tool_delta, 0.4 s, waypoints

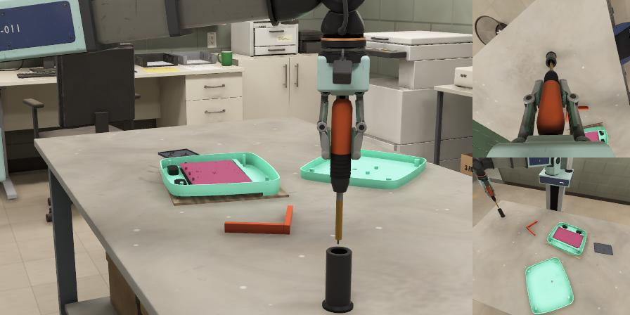R 150 222 978, 0 100 -1, -99 0 12, 30. Base. Camera 473, 0 23 97, 100 1 0

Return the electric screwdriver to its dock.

R500499511500500500490 B500500500
